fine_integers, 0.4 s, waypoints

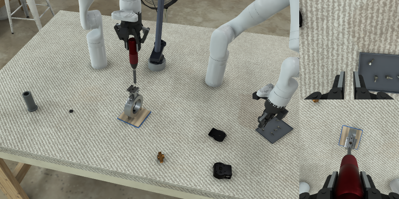R 382 -20 390, 0 1 -100, -5 -100 -1, 35. L 393 549 90, -1 -10 -100, -78 63 -5, 13. Camera 1250 253 989, -69 -16 -70, -23 97 0
38230,-1959,38995,-31295,774,-59,3489,39343,54911,8997,13321,-27878,1281,1284

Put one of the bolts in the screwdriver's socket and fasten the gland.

38232,-1960,39099,-31291,808,-29,2452,37682,61331,7001,12506,-28812,77,1284
